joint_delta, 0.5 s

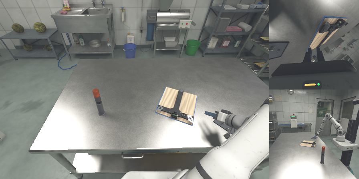R joints 55 43 116 82 56 62, 490 -301 74, 73 38 -56, -7 86 50, 17. Torso joints 455. Base. Head 0 43. Camera 6 151 731, 73 1 -69, 1 -100 0

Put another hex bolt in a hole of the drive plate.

R536511567782494241500 B500500500
